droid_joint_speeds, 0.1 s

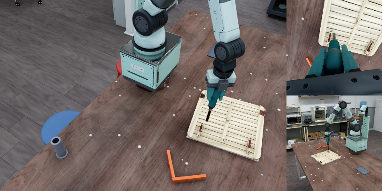R joints 7 26 -12 123 10 32 29, 376 -149 215, 0 0 -100, 82 57 0, 34. Camera 485 -837 903, -37 57 -73, 84 54 0

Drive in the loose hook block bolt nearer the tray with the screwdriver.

[-0.15, 0.25, -0.01, -0.73, -0.02, 0.48, 0.23, 1.00]
